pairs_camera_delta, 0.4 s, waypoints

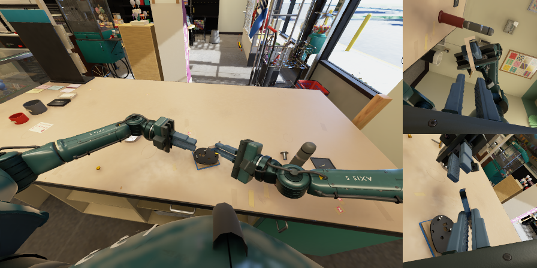R 57 45 457, -72 -30 62, 20 -95 -23, 7. L -29 34 447, 93 31 -20, 10 -73 -68, 17. Base. Camera 505, 0 -72 -69

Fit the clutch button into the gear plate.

R: position x=-13 y=+1 z=+34 rotation rx=-20.4 ry=+13.6 rz=+11.7 grip=-7 | L: position x=-38 y=-7 z=+25 rotation rx=+26.9 ry=+0.9 rz=-1.8 | base forward=+0 left=+0 turn_left=+0.0
